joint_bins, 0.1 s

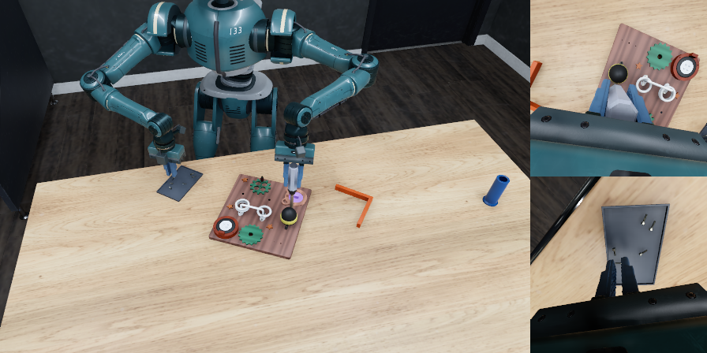R joints 70 34 -86 101 -108 86 -106, 440 -122 47, 1 -1 -100, 13 99 0, 10. L joints 89 59 -91 99 -104 73 -138, 541 306 169, 34 1 -94, 0 -100 -1, 28. Torso joints 360. Base. Camera 1373 361 1044, -69 -11 -72, -15 99 -1

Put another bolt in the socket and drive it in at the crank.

129 128 128 128 129 129 128 23 128 128 128 128 128 128 128 1 128 128 128 128
